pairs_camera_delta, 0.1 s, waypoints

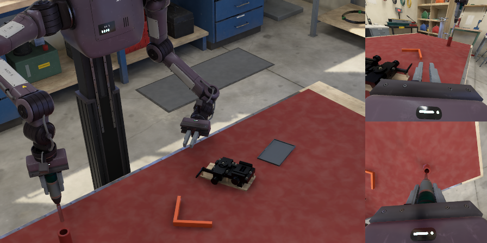R -381 198 1515, 5 83 56, -96 20 -21, 34. L 22 85 1950, -30 66 -68, -95 -14 28, 16. Base. Camera 1263, -5 -83 -56

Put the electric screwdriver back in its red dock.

R: position x=-1 y=+27 z=+10 rotation rx=-0.3 ry=+0.0 rz=+0.0 grip=-34 | L: position x=+0 y=+0 z=+0 rotation rx=-0.2 ry=-0.1 rz=-0.1 | base forward=+0 left=+0 turn_left=+0.0
